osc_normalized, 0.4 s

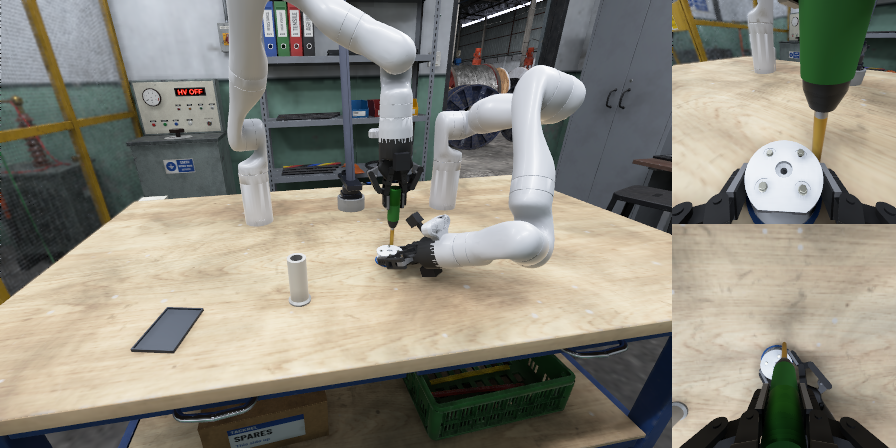R 380 31 162, 1 3 -100, 0 100 3, 29. L 405 25 18, -74 -53 -42, -58 81 0, 65. Camera 1072 -216 415, -91 13 -40, 16 99 -2

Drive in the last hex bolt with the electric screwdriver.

[0.000, 0.002, 0.000, 0.000, 0.000, 0.000, 1.00, 0.000, 0.000, 0.000, 0.000, 0.000, 0.000, -0.40]
